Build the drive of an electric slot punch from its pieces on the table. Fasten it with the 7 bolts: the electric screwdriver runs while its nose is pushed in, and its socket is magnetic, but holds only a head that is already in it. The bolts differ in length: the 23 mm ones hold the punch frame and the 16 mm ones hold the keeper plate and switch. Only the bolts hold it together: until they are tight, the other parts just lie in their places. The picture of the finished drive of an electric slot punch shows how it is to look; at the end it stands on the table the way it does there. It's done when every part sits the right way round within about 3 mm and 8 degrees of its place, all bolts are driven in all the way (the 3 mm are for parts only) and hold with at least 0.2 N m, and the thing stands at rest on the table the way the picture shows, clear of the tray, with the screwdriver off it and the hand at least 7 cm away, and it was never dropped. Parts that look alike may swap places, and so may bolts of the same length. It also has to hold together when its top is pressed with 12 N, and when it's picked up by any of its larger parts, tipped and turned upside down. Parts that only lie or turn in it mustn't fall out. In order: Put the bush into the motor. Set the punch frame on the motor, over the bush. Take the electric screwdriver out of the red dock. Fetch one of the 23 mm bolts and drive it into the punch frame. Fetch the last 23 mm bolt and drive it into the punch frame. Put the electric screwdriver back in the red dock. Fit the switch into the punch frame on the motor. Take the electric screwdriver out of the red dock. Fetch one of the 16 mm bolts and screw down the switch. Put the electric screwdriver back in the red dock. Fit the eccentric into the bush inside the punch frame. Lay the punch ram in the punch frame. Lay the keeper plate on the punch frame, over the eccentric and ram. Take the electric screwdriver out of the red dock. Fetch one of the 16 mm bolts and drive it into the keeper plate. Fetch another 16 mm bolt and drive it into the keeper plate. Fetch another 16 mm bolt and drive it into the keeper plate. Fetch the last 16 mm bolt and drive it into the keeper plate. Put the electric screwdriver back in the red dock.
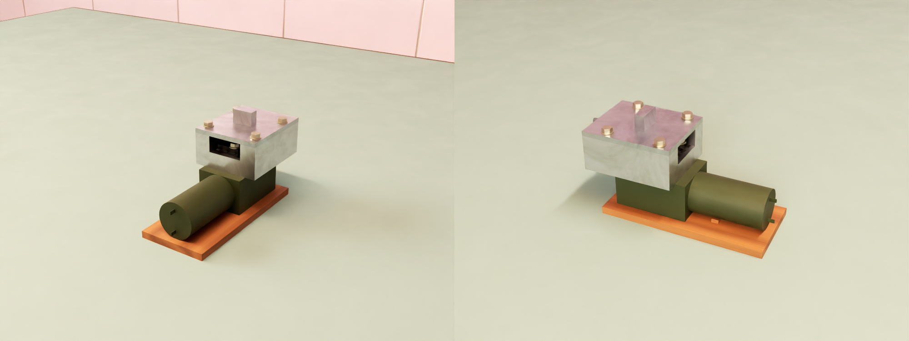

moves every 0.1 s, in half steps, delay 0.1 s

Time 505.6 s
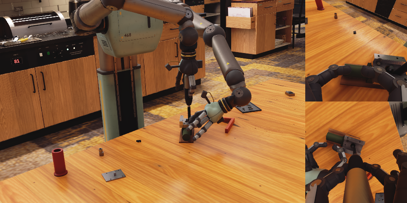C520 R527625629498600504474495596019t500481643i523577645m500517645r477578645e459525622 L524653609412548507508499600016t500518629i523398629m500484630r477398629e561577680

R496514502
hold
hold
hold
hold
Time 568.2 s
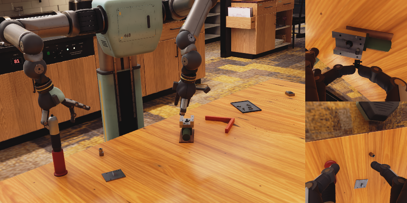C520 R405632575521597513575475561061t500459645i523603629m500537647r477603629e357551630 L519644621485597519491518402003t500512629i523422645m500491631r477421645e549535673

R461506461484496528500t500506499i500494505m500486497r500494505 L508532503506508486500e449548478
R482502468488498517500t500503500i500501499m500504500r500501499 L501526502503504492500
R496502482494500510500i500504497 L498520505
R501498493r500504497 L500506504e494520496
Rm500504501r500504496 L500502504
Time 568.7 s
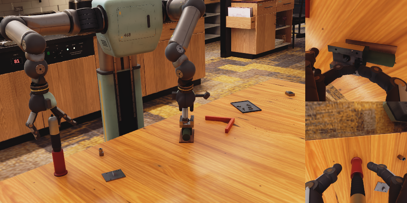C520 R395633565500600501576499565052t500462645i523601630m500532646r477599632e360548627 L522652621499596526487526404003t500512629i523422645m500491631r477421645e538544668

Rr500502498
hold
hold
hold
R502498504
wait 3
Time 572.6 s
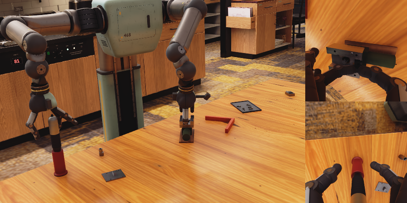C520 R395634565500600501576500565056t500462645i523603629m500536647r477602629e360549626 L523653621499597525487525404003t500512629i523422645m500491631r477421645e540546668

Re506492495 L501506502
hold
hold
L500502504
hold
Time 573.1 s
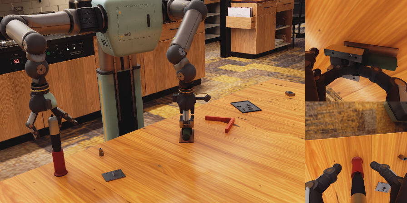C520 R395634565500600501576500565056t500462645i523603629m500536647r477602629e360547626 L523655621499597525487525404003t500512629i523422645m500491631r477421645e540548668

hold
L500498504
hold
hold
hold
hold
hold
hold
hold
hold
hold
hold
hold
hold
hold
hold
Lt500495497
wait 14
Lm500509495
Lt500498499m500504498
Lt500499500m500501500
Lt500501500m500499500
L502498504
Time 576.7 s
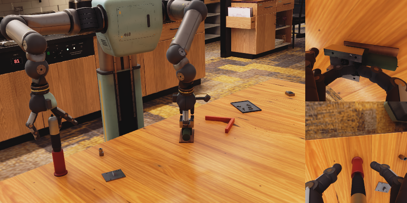C520 R395634565500600501576500565056t500462645i523603629m500536647r477602629e360547626 L523655621499597525487525404003t500512629i523422645m500491631r477421645e540548668

Lt500502500m500498500
Lt500504500i500491495m500495500r500491495
Li500486492m500495500r500486492
Lt500502500i500486492r500483489
Li500488492r500487491
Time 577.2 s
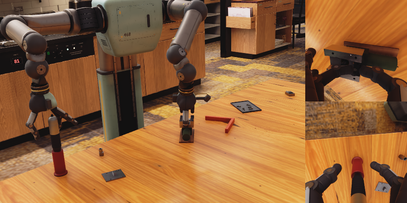C520 R395634565500600501576500565056t500462645i523603629m500536647r477602629e360547626 L523655621499597525487525404011t500516629i523415641m500487631r477414641e540548668

Li500490493r500490492
Li500492494r500494495
Li500494495r500496497
L500496504
L500492504i500498498
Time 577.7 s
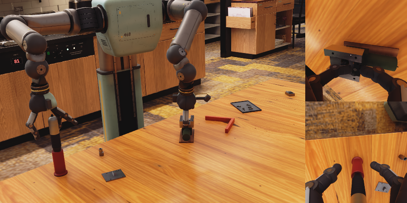C520 R395634565500600501576500565056t500462645i523603629m500536647r477602629e360547626 L523655621499597525487525404013t500516629i523400631m500486631r477398630e540548668

L499486503
L499478503r500499499
L500472504
L501472502r500498498
L501476502
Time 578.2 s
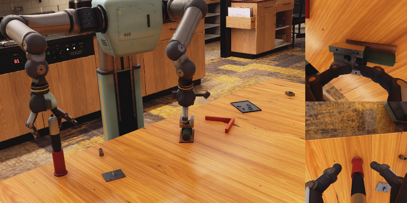C520 R395634565500600501576500565056t500462645i523603629m500536647r477602629e360547626 L522650621499597525487525404013t500516629i523398629m500486631r477399631e541545668

L499482503
hold
hold
L502498504
hold
hold
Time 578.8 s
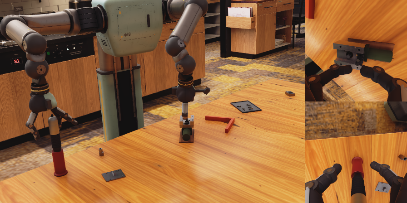C520 R395634565500600501576500565056t500462645i523603629m500536647r477602629e360547626 L522647621499597525487525404013t500516629i523398629m500486631r477399631e541542669

L500498504
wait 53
L503496505500496500500
L506492508499490498500
L518488518497478495500
L534488533495462489500
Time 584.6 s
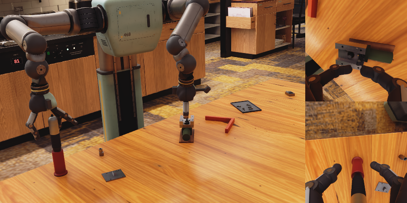C520 R395634564500600501576500565056t500462645i523603629m500536647r477602629e360547626 L523646622499597525492525403013t500516629i523398629m500486631r477399631e542542669

L552496548494446487500
L567506561496438487500
L574512571496434487500
L572510572494436487500
L576508574494434487500e581494565
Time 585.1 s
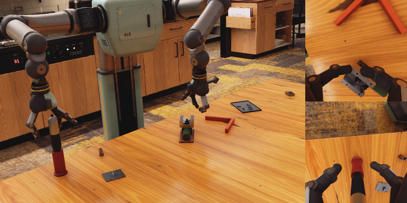C520 R396634565500600501576500565056t500462645i523603629m500536647r477602629e360547626 L540647636499598519547517413013t500516629i523398629m500486631r477399631e566542680

L576510574496434487500
L576510574495432489500
L574512575494432492500
L576514574496434491500e560510582
L578514573496434491500
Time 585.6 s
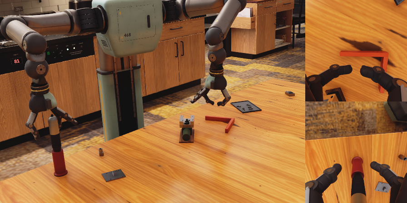C520 R395634565500600501576500565056t500462645i523603629m500536647r477602629e360548626 L560650656499599513591506459013t500516629i523398629m500486631r477399631e589543702

L575512572494434492500
L577514576494432492500
L577512576495434494500
L575512572494434496500
R501498502 L577512572494432496500
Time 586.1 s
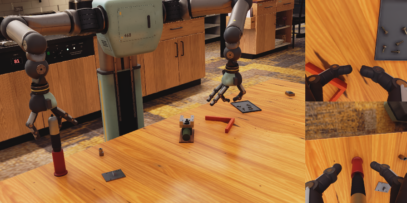C520 R395633565500600501576500565056t500462645i523603629m500536647r477602629e360548626 L582654676499600507598499521013t500516629i523398629m500486631r477399631e602547729

L575512568494434496500
L573514567496436495500
L568518567496438497500
L554522552495452498500
L537526535496468497500
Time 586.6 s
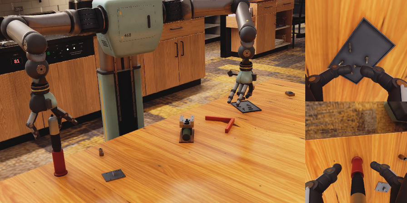C520 R395633565500600501576500565056t500462645i523603629m500536647r477602629e361548626 L601658693500600501568499574013t500516629i523398629m500486631r477399631e605552756

L520522519499482498500
L508514507
L502508504500498500500
hold
hold
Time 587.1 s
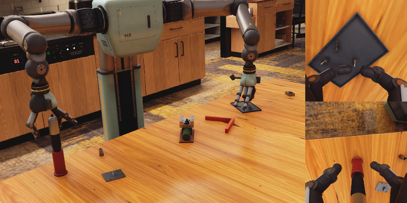C520 R396634564500600501576500565056t500462645i523603629m500536647r477602629e361548626 L605663697500600501558499581013t500516629i523398629m500486631r477399631e605555761

hold
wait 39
R502498499
R506498495
R515498484e523484482
R522498476
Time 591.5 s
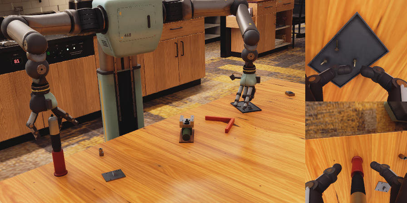C520 R396633564500600501576500565056t500462645i523603629m500536647r477602629e361548625 L605663697500600500558499581013t500516629i523398629m500486631r477399631e605555761

R527498469
R529500468e542488473
R525500470497498499500
R520500477
R514502487
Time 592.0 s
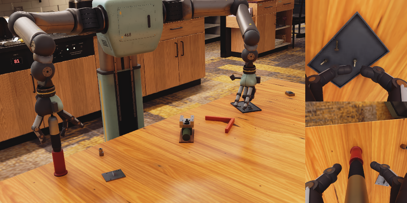C520 R403634555500600500576500565056t500462645i523603629m500536647r477602629e371544619 L605663697500600501558499581013t500516629i523398629m500486631r477399631e605555761

R508504494
R503504496
R500504500
hold
hold
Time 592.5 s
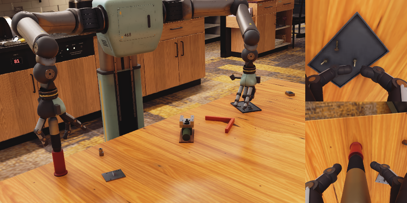C520 R405635553500600500576500565056t500462645i523603629m500536647r477602629e374545617 L605663697500600500558500581013t500516629i523398629m500486631r477399631e605554761

Rt500502500m500498500
Rt500505500m500495500
Rt500508500m500491500
Rt500511500m500489500
Rt500512500m500488500
Rt500512500m500489500
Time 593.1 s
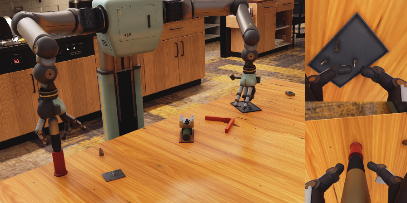C520 R405635553500600500576500565042t500469645i523603629m500528647r477602629e374545617 L605663697500600500558500581013t500516629i523398629m500486631r477399631e605554761

Rt500512500
Rt500504498m500492497
Rt500514494i500497503m500475489r500496504
Rt500524488i500494505m500461478r500494505
Rt500528487i500492506m500459476r500494505
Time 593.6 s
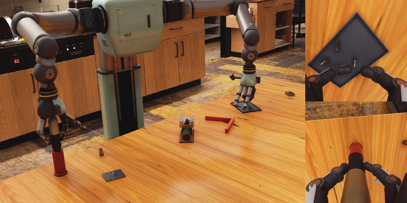C520 R405635553500600500576500565026t500477645i523601630m500520647r477601631e374545617 L605663697500600500558499581013t500516629i523398629m500486631r477399631e605554761

Rt500528487i500494505m500458476r500494505
Ri500494505r500494505
Ri500493505r500493505
Ri500495504
Ri500497502
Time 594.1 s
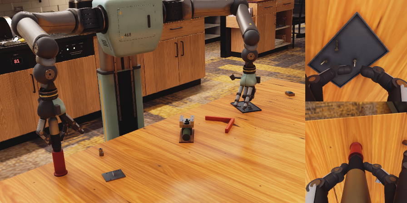C520 R405635553500600500576500565025t500477644i523591639m500520646r477591639e374545617 L605663697500600500558499581013t500516629i523398629m500486631r477399631e605554761

Ri500497502r500497502
Rr500496502
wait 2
Rr500496502
Rr500496502
Rr500496502
Rr500497501
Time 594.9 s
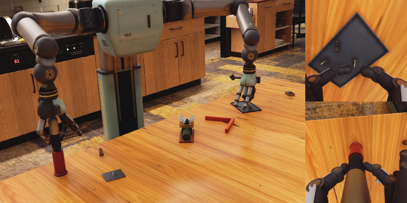C520 R405635553500600500576500565025t500477644i523587641m500520646r477582644e374545617 L605663697500600500558499581013t500516629i523398629m500486631r477399631e605554761

Rr500497501
Rr500497501
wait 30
L498500501
L497502499
L499508498498500501500
L499514498
L497518499500498500500
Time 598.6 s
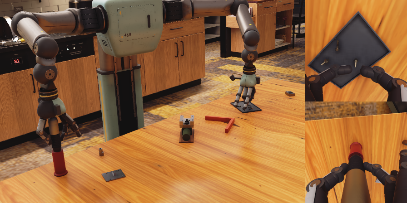C520 R405635553500600500576500565025t500477644i523587641m500520646r477578645e374545617 L605664696500600500558500581013t500516629i523398629m500486631r477399631e605555760

L497518499
L497514499497498499500
L498508501
L499502503500500500500
L498500501
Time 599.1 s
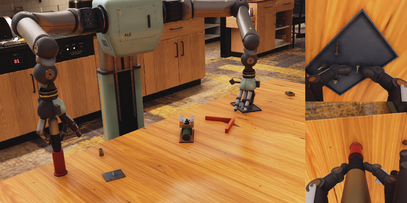C520 R405635553500600500576500565025t500477644i523587641m500520646r477578645e374545617 L605668696500600499557501582013t500516629i523398629m500486631r477399631e605556759

Lt500497500m500504500r500498498
Lt500495500m500505500
Lm500505500
Lt500496500m500505500
Lt500496500m500505500
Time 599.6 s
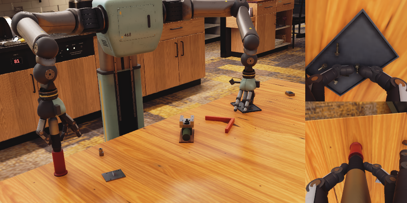C520 R405635553500600500576500565025t500477644i523587641m500520646r477578645e374545617 L604668696500600500557500582005t500513629i523398629m500490631r477400631e605556759

Lt500496500m500505500
Lt500496500
Lt500500499i500501501m500503498r500498498
Lt500499497i500503503m500505496r500501501
Li500505504r500504503
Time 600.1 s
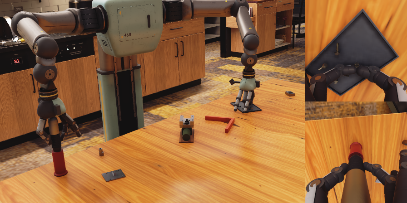C520 R405635553500600500576500565025t500477644i523587641m500520646r477578645e374545617 L604668696500600500557500582000t500510629i523398629m500494631r477400631e605556759

L499496503t500497499i500506505m500505498r500506504
L499488503i500506505r500506505
L499482503i500506505r500506505
L499480503t500497498i500507505r500507505
L500484500t500497498i500507504r500503502
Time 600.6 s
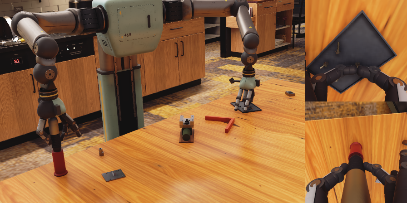C520 R405635553500600500576500565025t500477644i523587641m500520646r477578645e374545617 L604666696500600500557500582000t500510629i523406636m500495631r477405636e605556760

L501488502i500506504r500501501
Li500506504m500505497r500502501
Li500506503
Li500503501r500502501
Li500502501r500503501
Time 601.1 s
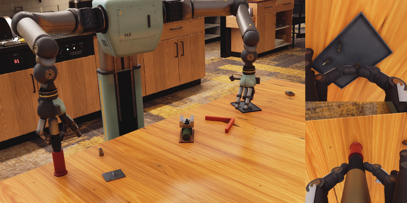C520 R405635553500600500576500565025t500477644i523587641m500520646r477578645e374545617 L605664696500600500557500582000t500510629i523416642m500495631r477411640e605555761

Lr500503502
Lr500504502
Lr500504502
Lr500502501
Lr500502501
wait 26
R501496502
R498488501 L500492500
R498474501 L498484501498498501500
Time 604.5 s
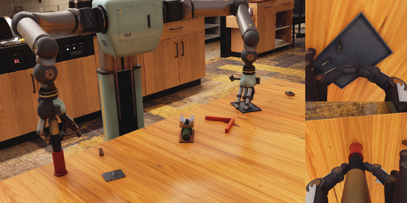C520 R405635553500600500576500565025t500477644i523587641m500520646r477578645e374545617 L605664696500600500557500582000t500510629i523417643m500495631r477418643e605555760

R499448503 L490474494495494507500e499488507
R502424504 L480466485490486516500
R504410503e512452503 L465466468483472528500
R505406506e519436506 L448474456475460541500
R517414512502494499500e521436507 L441480447473454551500e495510527
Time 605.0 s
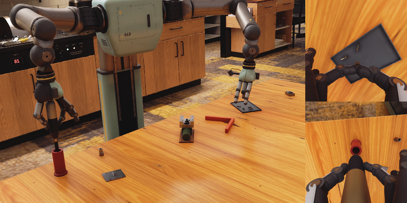C520 R405618553500600500576500565025t500477644i523587641m500520646r477578645e374537618 L598656690485598488542517589000t500510629i523417643m500495631r477418643e605554765

R535432521503488496500e521446506 L435484440473452560500
R558462536505480496500 L431486436476454565500
R579480548505472493500 L427488436481456571500
R588490553505468491500e514488497 L429486437487460573500
R589494555506468490500 L429486437487464575500
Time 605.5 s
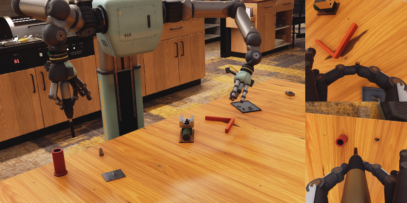C520 R420606561505600503563494578025t500477644i523587641m500520646r477578645e377526620 L578652672446571455482542589000t500510629i523417643m500495631r477418643e604559770

R591494558506468490500 L429486432491470578500
R592494557506468488500 L428486430495474580500
R591496556505468487500e524492490 L423488428496480580500
R591496554505466487500 L423490433496486575500
R588494553503468488500 L430490438497490557500
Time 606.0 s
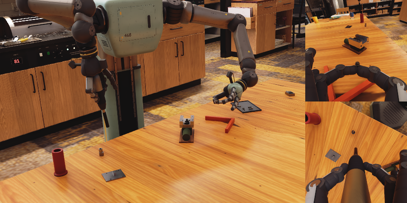C520 R446606576512599511535486593025t500477644i523587641m500520646r477578645e382524618 L559647652424520438439515578000t500510629i523417643m500495631r477418643e602576761

R586496554502468486500 L438492446497494539500e474570455
R586496554502468486500 L447490455499496521500
R590496557502468486500 L454492465500498509500
R591494556501468484500e541496489 L471496476
R591492556501468484500 L485498487
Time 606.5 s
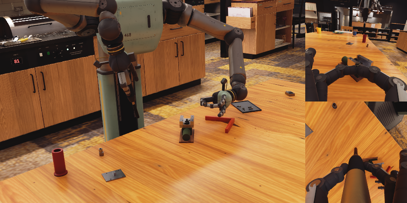C520 R471605591520596517503482598025t500477644i523587641m500520646r477578645e390523615 L544644639424499435435499576000t500510629i523417643m500495631r477418643e597591750

R589492555499468485500 L494498496
R590494557498468483500 L496498502
R588496553498470483500e550500489
R591496554498470483500
R589494555498470483500
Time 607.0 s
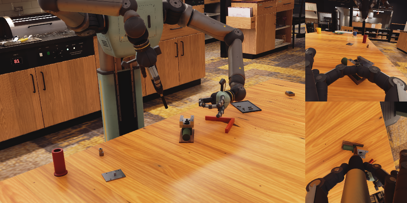C520 R497605606527593524471484594025t500477644i523587641m500520646r477578645e403523612 L543644638424499435435499576000t500510629i523417643m500495631r477418643e597592749

R589494555498470481500
R591492554498472481500e563504496
R589492550498472481500
R583494547496474482500
R571494541497478484500
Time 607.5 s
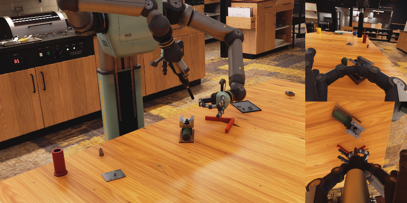C520 R522604621534589531444493582025t500477644i523587641m500520646r477578645e420524611 L543644638424499435435499576000t500510629i523417643m500495631r477418643e597592749

R545494529497484488500
R521496516498492492500
R506494508
hold
hold
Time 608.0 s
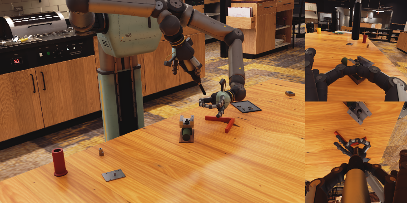C520 R532603626538587533435499576025t500477644i523587641m500520646r477578645e428525611 L543644638424499435435499576000t500510629i523417643m500495631r477418643e597592749

hold
hold
hold
hold
hold
Rt500528486
Lt500498499
hold
Rt500528487
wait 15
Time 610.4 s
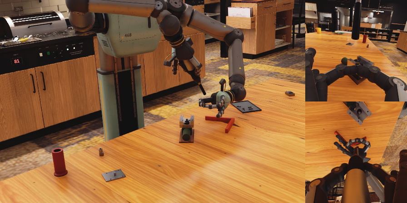C520 R532603626538587533436499576025t500478644i523587641m500520646r477578645e428525611 L543644638424499435435499576000t500510629i523417643m500495631r477418643e597592749

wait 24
Lm500505496
R498496501498498501500
R500498504496496502500
R505498511491492504500
R512498521480484510500
R520500528472476516500e580450541
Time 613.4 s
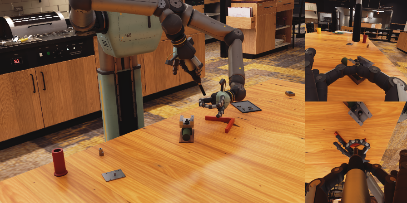C520 R533603627534589530432501573025t500478644i523587641m500520646r477578645e431524612 L543644637424500435435499576000t500510629i523417643m500495630r477418643e597592749

R526500534468470520500
R528500535467466523500
R528502535467464525500
R526504532472466525500
R518506523478476519500
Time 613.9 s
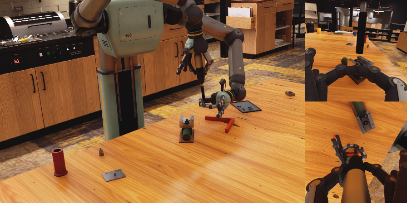C520 R540605636508599508412503547025t500478644i523587641m500520646r477578645e458511629 L543644638424499435435499576000t500510629i523417643m500495630r477418643e597592749

R510508515486484513500
R503506507492490506500
R498502501
hold
R496498502
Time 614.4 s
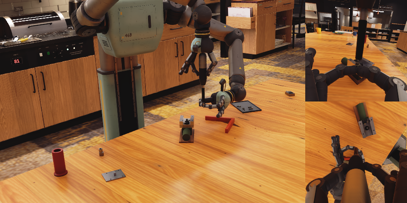C520 R543607638499600499407499537025t500478644i523587641m500520646r477578645e470509640 L543644638424499435435499576000t500510629i523417643m500495630r477418643e597592749

hold
hold
hold
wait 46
L496496502
L496494502
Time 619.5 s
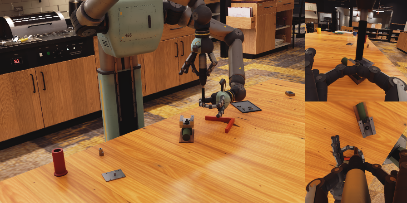C520 R543607638499600499407499537025t500478644i523587641m500520646r477578645e470509640 L543644638424499435435499576000t500510629i523417643m500495630r477418643e597592749

L496494502
hold
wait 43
R498498501
R498500501
R496500502
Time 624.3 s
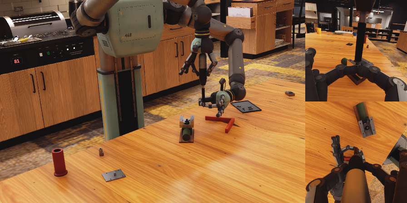C520 R543607638499600499407499537025t500478644i523587641m500520646r477578645e471509640 L543644638424499435435499576000t500510629i523417643m500495630r477418643e597592749

R498498501
R499498498
hold
R497498504
R497498508
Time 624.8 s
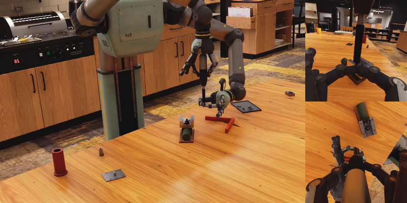C520 R543608638499600499407499537025t500478644i523587641m500520646r477578645e471510640 L543644638424499435435499576000t500510629i523417643m500495630r477418643e597592749

R495498507
R493498503
R493498499
R494498496
R496498495
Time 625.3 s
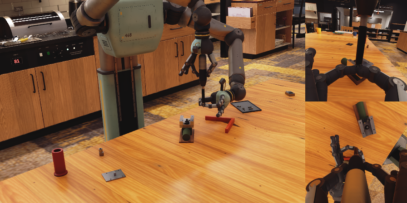C520 R543608639499600499407499537025t500478644i523587641m500520646r477578645e471510640 L543644638424499435435499576000t500510629i523417643m500495630r477418643e597592749

R498498496
R500498500
R501496502
R499496503
R497496504500498500500
